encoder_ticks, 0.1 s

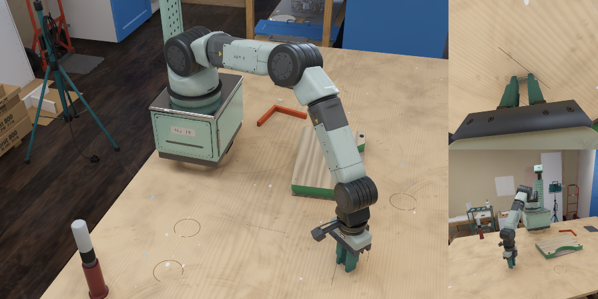R joints 22 73 -16 67 24 43 -95, 512 -340 772, 0 0 -100, -77 64 0, 21. Camera 557 -1236 1749, -30 76 -58, 94 34 -5
2304,2882,1861,2813,2319,2535,962,21

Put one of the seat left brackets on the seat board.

2304,2883,1862,2814,2320,2532,961,0
